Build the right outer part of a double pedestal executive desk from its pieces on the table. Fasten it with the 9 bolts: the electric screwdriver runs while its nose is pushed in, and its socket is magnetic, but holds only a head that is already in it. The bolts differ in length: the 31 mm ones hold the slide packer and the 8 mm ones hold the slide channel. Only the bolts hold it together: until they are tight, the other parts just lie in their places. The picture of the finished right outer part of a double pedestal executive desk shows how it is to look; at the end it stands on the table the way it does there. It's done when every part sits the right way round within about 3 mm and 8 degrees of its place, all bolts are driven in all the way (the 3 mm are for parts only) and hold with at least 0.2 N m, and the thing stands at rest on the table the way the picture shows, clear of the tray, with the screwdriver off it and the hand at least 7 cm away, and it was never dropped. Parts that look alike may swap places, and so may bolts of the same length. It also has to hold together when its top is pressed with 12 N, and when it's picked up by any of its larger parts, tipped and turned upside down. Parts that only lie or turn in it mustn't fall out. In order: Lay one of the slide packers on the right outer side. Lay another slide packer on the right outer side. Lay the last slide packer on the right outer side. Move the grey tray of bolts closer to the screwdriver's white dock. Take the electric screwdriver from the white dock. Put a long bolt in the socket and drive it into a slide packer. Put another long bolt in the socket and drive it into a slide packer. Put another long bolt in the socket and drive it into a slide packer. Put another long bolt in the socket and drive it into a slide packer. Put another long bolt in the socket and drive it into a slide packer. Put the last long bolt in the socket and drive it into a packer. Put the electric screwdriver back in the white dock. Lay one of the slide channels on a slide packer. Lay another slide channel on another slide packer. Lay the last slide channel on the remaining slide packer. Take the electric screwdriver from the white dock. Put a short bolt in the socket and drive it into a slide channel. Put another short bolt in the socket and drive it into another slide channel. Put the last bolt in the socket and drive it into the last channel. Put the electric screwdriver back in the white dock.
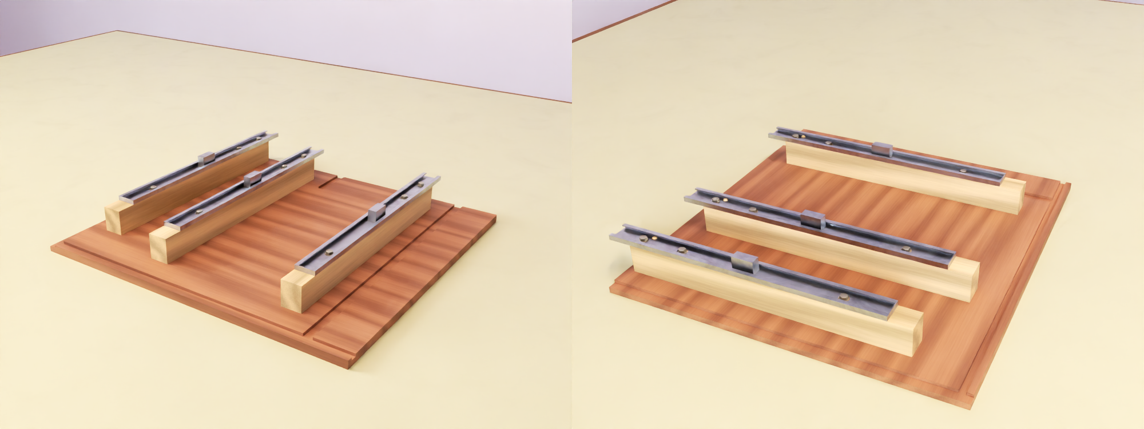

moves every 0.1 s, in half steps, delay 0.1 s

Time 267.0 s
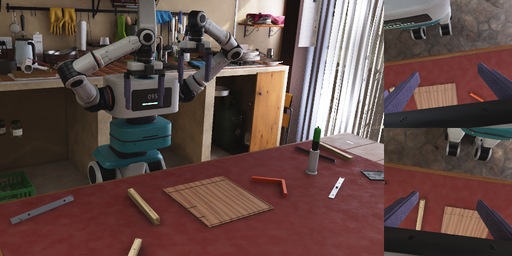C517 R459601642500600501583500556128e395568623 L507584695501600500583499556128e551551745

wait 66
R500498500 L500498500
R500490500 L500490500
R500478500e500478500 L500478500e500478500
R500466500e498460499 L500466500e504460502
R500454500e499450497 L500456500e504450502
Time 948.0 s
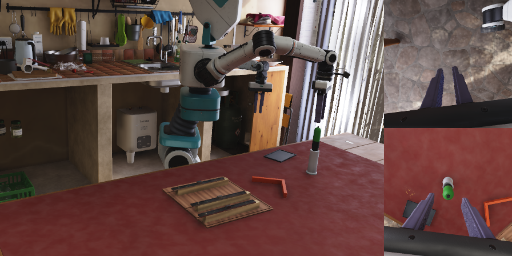C517 R643614676502600498453499412060e572534653 L603650833499600500400499494020e551583886

hold
hold
hold
hold
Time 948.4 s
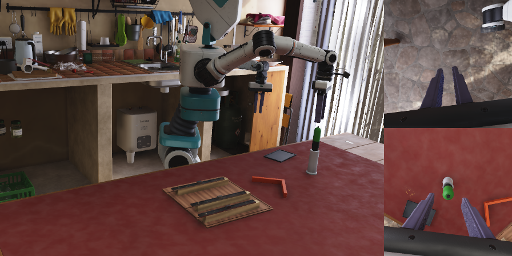C517 R643614676502600498453499412060e572534653 L603650833499600500400499494020e551583886

done
